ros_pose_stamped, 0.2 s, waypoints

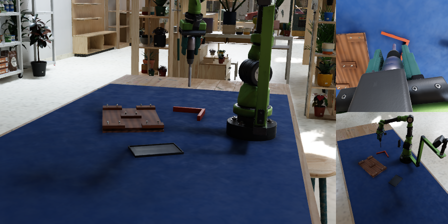R 266 -247 251, 12 -23 -97, -89 -46 0, 38. Camera -34 1545 434, 20 -95 -23, -98 -21 2
pose: {position: {x: 0.2657, y: -0.2466, z: 0.2510}, orientation: {x: 0.847, y: -0.515, z: 0.110, w: 0.068}}
gripper: {position: 0.0378}

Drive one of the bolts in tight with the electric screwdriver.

pose: {position: {x: 0.2991, y: -0.2416, z: 0.2410}, orientation: {x: 0.883, y: -0.451, z: 0.115, w: 0.060}}
gripper: {position: 0.0000}
